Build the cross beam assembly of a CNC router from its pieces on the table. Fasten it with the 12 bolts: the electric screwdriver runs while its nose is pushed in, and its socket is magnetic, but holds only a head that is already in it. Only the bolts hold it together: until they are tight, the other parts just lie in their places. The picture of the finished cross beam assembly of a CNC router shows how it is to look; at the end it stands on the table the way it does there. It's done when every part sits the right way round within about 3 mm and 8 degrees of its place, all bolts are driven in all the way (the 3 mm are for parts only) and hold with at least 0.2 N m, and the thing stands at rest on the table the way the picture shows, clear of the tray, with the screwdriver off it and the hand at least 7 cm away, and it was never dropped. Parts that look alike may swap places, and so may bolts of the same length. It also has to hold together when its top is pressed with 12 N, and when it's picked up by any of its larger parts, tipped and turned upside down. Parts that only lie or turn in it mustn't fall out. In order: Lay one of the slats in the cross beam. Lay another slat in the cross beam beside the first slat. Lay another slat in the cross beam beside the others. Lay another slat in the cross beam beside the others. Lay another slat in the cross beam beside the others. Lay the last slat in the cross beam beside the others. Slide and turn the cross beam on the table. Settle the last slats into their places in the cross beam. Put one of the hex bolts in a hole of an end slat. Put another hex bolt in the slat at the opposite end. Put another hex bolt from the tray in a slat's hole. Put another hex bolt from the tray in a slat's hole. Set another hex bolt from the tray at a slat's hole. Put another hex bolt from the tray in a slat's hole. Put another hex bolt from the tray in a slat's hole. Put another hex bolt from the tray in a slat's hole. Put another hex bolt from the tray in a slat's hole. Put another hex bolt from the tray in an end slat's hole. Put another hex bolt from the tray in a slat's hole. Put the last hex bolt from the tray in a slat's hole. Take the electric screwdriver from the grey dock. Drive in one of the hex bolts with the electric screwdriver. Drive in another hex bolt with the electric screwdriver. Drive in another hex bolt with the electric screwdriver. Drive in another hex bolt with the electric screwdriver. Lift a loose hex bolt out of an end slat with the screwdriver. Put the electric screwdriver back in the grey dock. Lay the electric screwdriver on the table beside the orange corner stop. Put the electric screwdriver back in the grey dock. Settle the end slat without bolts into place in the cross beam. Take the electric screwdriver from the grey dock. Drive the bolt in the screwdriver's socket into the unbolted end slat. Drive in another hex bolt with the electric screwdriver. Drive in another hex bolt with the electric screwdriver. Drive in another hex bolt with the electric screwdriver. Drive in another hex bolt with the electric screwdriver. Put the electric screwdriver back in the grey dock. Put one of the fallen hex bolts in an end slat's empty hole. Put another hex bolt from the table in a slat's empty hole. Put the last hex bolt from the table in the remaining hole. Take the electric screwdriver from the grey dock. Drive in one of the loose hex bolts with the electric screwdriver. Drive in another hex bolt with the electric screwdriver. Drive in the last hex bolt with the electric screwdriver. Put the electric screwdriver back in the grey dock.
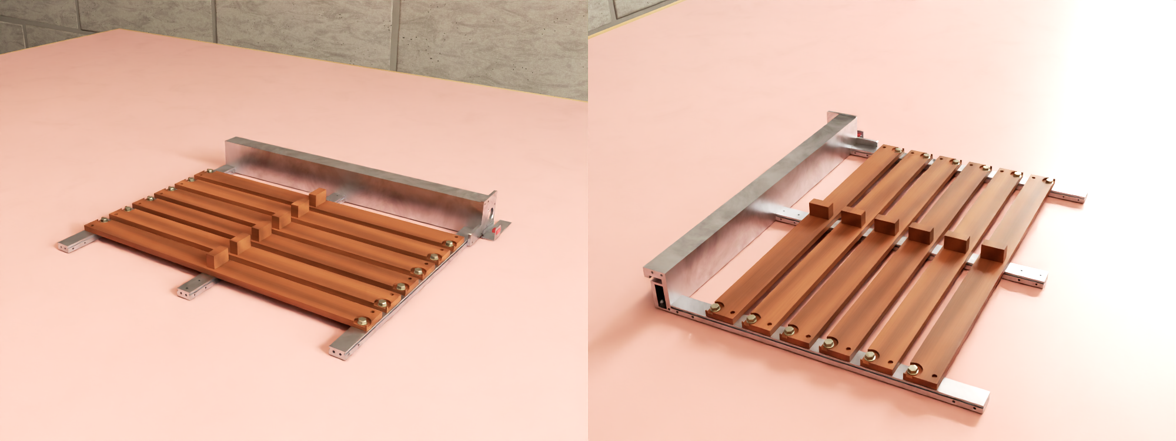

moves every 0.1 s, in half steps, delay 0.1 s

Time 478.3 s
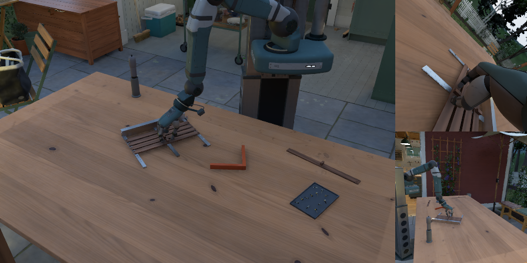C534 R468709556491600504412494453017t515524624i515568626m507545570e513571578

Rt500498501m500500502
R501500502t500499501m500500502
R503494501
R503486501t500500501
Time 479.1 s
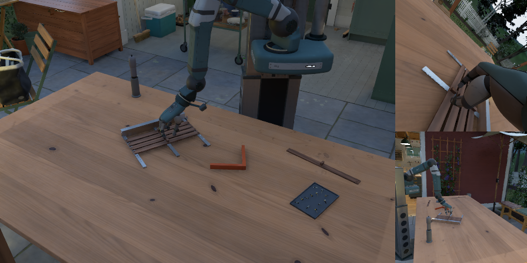C534 R470703559491600504412494454015t515525625i515567626m507544574e515567580

R523490522
R515492515500502500500
R507496508
R502500504
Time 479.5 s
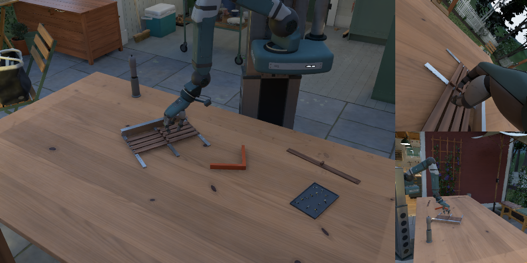C534 R475701563491600504411494455014t515526625i515567626m507544574e516563582

hold
hold
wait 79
R500492500t500491500i500509500
R500474500t500479500i500521500
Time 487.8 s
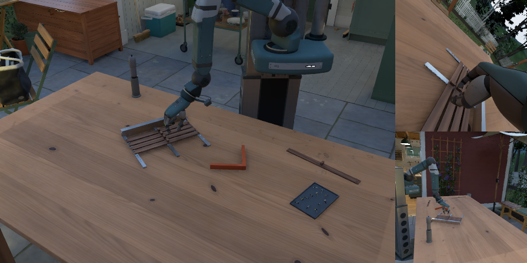C534 R475701563491600504411494455015t515526625i515568626m507544574e516563582

R496458493t500469500i500530500
R484452475499498498500t500477500i500521500
R472458452499496498500t500486499i500513499
R462476430498492496500
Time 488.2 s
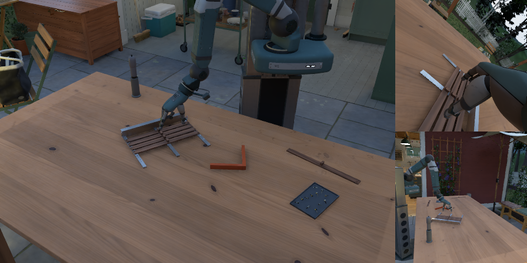C534 R472692559492600503411494454060t515496625i515598626m507544574e520557583

R457490416498490496500
R457496412498490496500
R459498411498492496500
R464498408498492496500
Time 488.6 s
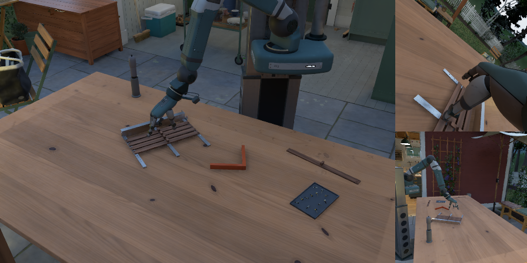C534 R463690542495600502414497448064t515493625i515601625m507544574e522558577

R468498406498492496500
R469498405497492499500
R474500405497492499500
R478500405498492496500
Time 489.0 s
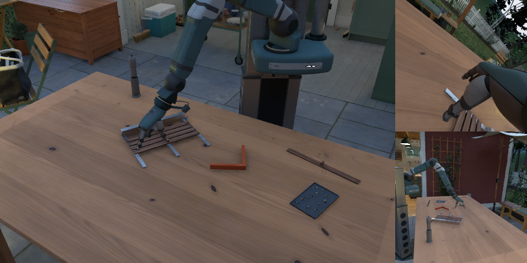C534 R456690521497600501418498443064t515493625i515601625m507544574e522565569

R480498404499492498500
R483500405499492498500
R485502406499492498500
R490504405498490501500
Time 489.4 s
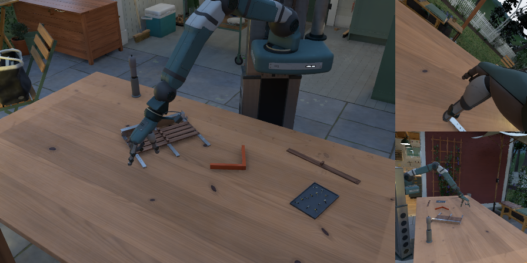C534 R452690501500600500421500438065t515493625i515601625m507544574e522574561

R495508410498490501500
R497514422498492501500
R499522439498494501500
R501536463
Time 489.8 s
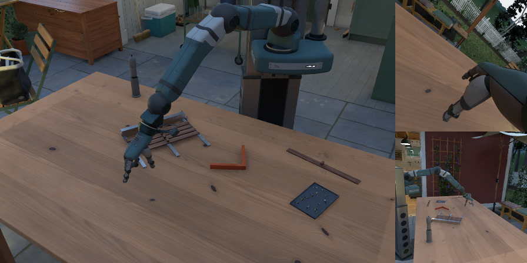C534 R450693483500600500426500433065t515493625i515601625m507544574e522587553

R502536483498498501500
R502522495
hold
hold
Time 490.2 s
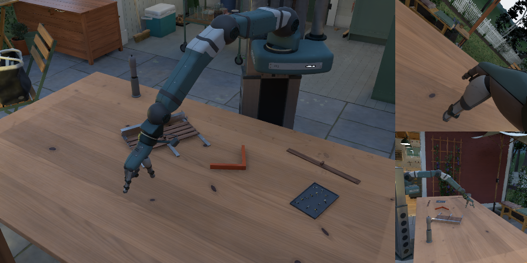C534 R450699479500600500427500432065t515493625i515601625m507544574e522595551

R500498500500500500500
hold
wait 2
B497500500
B489500500
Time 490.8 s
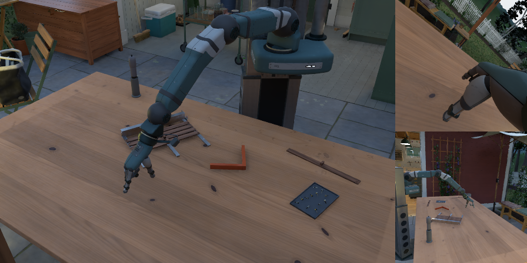C534 R450698479500600500427500432065t515493625i515601625m507544574e522595551

B476500500
B463500500
B452500500
B445500500
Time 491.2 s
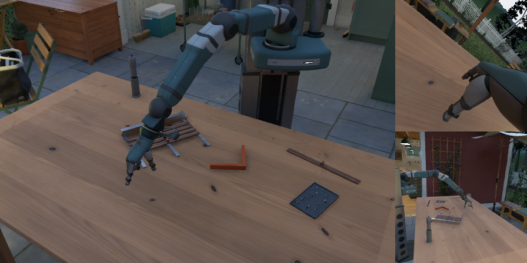C534 R450698491500600500427500432065t515493625i515601625m507544574e522595560

B440500500
B438500500
B439500500
B444500500
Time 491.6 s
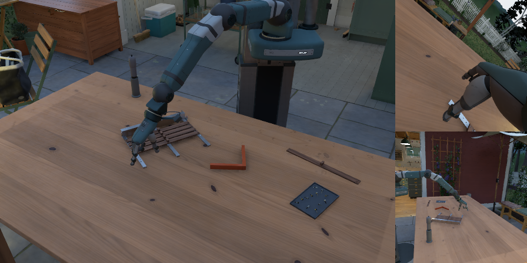C534 R451698518500600500427500432065t515493625i515601625m507544574e523595586

B451500500
B461500500
B474500500
R499502498 B488500500
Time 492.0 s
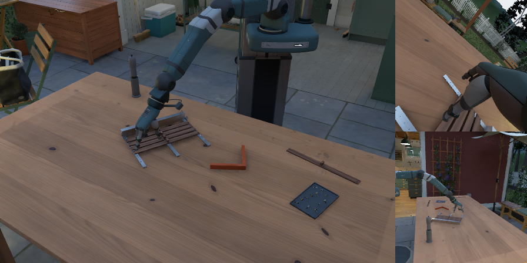C534 R451698537500600499427499432065t515493625i515601625m507544574e523595608

R500504496 B497500503
R509502488500498500500 B500500512
R526498477500494500500 B500500524
R541498467500492500500 B500500535
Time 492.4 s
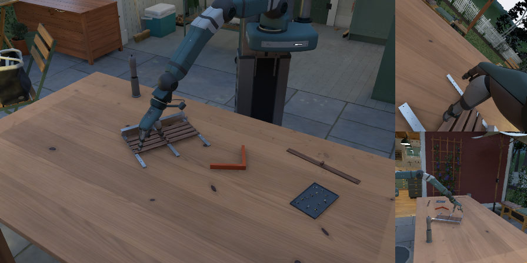C534 R459698532500600499430500428065t515493625i515601625m507544574e527595607

R550500462500490500500 B500500545
R551500464500490500500 B501500554
R551500468500492500500 B501500562
R548500472500492500500 B500500568
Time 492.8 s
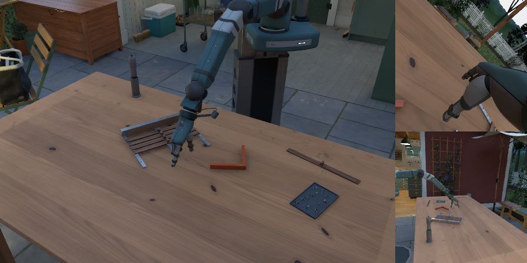C534 R490698511500600499446500416065t515493625i515601625m507544574e539594599

R543500479500492500500 B499500574
R536498487500494500500 B500500577
R529500491 B500500579
R520502494500498500500 B500500578
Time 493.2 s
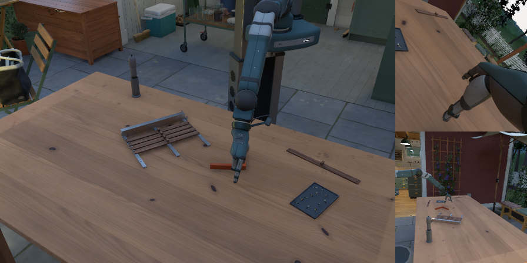C534 R547698490500600500474500404065t515493625i515601625m507544574e570594588

B500500576
R496498502 B500500573
R489500501500502500500 B500500569
R479500500500504500500 B500500562
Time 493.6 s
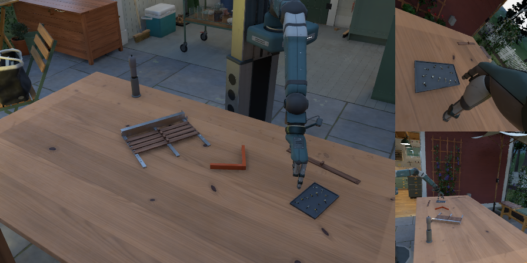C534 R591698486500600500496500400065t515493625i515601625m507544574e591594587

R468500499500506500500 B500500554
R458500498500506500500 B500500546
R451500497500508500500 B500500536
R445500495500508500500 B500500525
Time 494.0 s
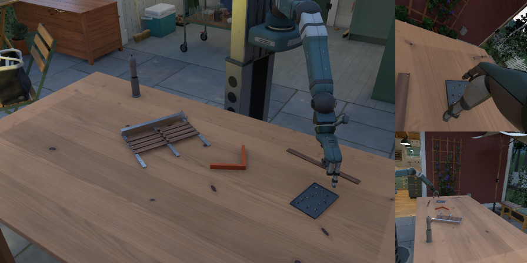C534 R610698488500600500505500400065t515493625i515601625m507544574e600594588

R437500493500510500500 B500500513
R434500492500510500500 B502500504
R440500494500508500500 B508500500
R459500495500506500500 B518500499
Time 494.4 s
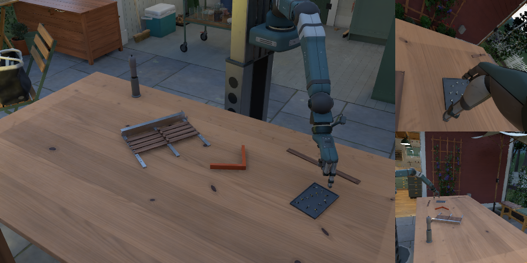C534 R603698486500600500501500400065t515493625i515601625m507544574e598595587

R478500496 B528500499
R489502497 B538500499
R495500498 B546500499
R499500498500500500500 B553500499
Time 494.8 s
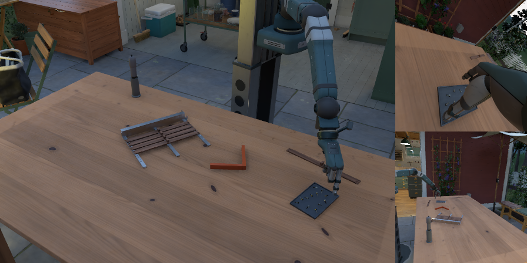C534 R609698477500600500499500400065t515493625i515601625m507544574e604595580

B559500500
B564500500
R502502499 B566500499
R498500501 B568500499
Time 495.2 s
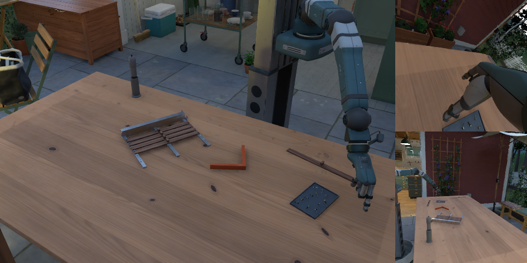C534 R627698458500600500499500400065t515493625i515601625m507544574e622595562

B567500499
R500500500 B566500500
B563500500
B559500500
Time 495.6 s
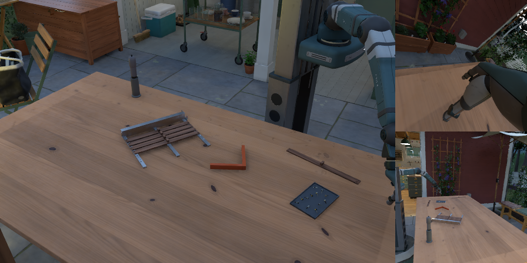C534 R648698438500600500499500400065t515493625i515601625m507544574e643595542

B552500499
R496498502 B545500499
B536500500
R501498502 B527500500
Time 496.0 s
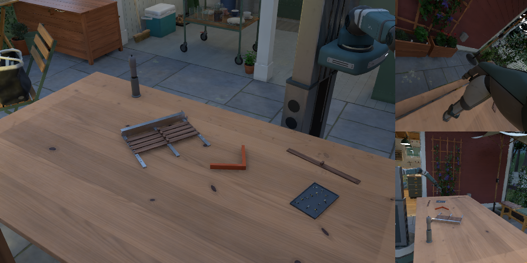C534 R663698422500600500499500400065t515493625i515601625m507544574e659595525

B518500500
hold
R496498500 B501500497
R487498500500502500500 B499500490
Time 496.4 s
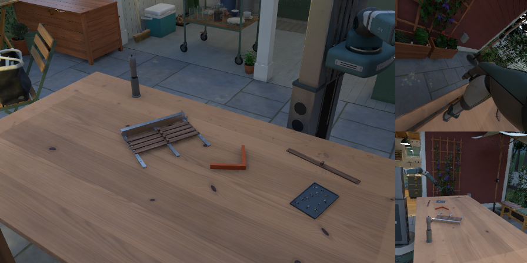C534 R667698418500600500498500400065t515493625i515601625m507544574e665595519

R474500498500504500500 B500500482
R462502498500506500500 B500500474
R454500500500506500500 B500500466
R454500502500506500500 B500500459
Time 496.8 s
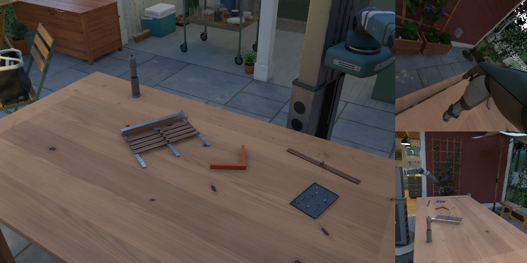C534 R649698418500600500489500401065t515493625i515601625m507544574e658596519

R454500504500506500500 B500500453
R458500507500506500500 B500500447
R459500508500506500500 B500500441
R462500509500506500500 B500500436
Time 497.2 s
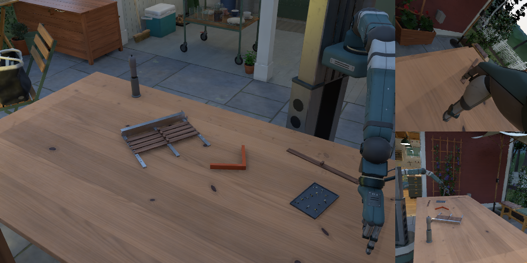C534 R610698423500600500470500405065t515493625i515601625m507544574e640596521

R465500510500506500500 B500500431
R469500510500506500500 B500500427
R473500510 B500500423
R479500511500504500500 B500500421
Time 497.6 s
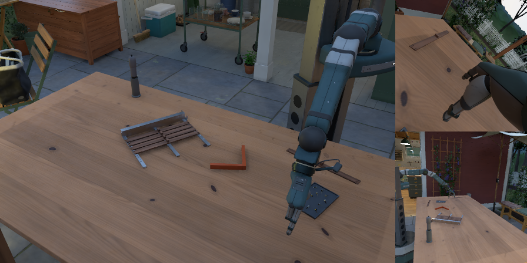C534 R564698440500600500447500415065t515493625i515601625m507544574e618597528

R483500511 B500500419
R487498509 B500500418
R490498507500502500500 B500500417
R494500506 B500500417
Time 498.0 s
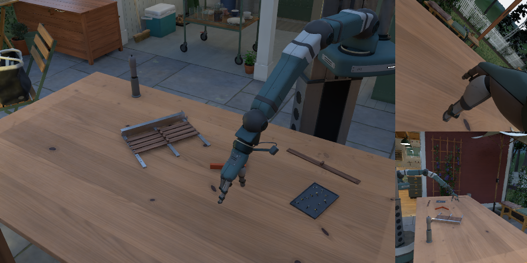C534 R521698471500600500426500432065t515493625i515601625m507544574e597598541

B500500418
R502500499 B500500419
R504498495 B500500422
R506498490501498502500 B500500425
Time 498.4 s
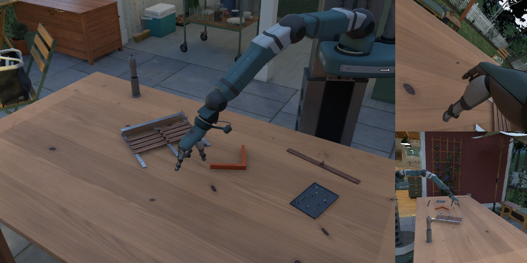C534 R489698509500600500412500453065t515493625i515601625m507544574e580598558

R509500486501496502500 B500500429
R510500481 B500500434
R510500476500498500500 B500500439
R511500474500496500500 B500500444
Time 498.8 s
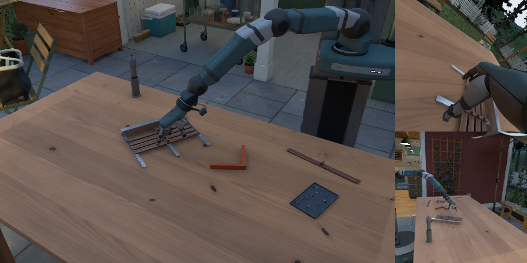C534 R471698546500600500404500472065t515493625i515601625m507544574e568597577

R512500471500496500500 B500500450
R512498468500494500500 B500500457
R512500464500494500500 B500500463
R512500459500494500500 B500500471
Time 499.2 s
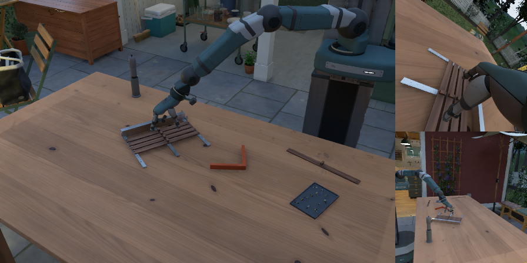C534 R465698563500600500402500481065t515493625i515601625m507544574e565597585

R513500457500494500500 B500500478
R512500455500494500500 B500500486
R512500455500494500500 B500500493
R512500455500492500500 B507500499
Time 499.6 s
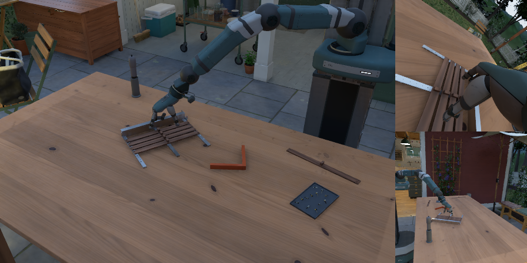C534 R465698565500600500402500482065t515493625i515601625m507544574e564596587

R511498462500494500500 B520500501
R505502472 B535500501
R500504484500498500500 B547500500
B554500500
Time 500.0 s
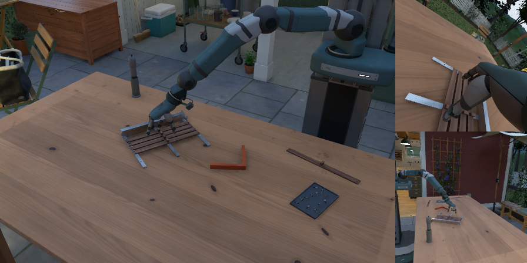C534 R460698547500600500402500479065t515493625i515601625m507544574e558595572

B555500500
B549500500
B538500500
B524500500
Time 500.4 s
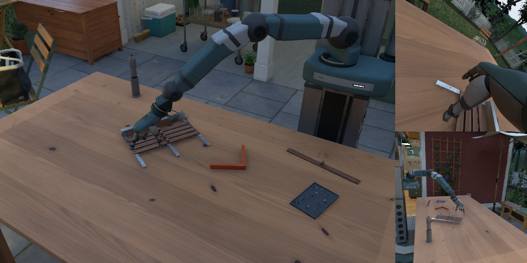C534 R449699530500600500402500479065t515493625i515601625m507544574e549595557

hold
hold
hold
hold
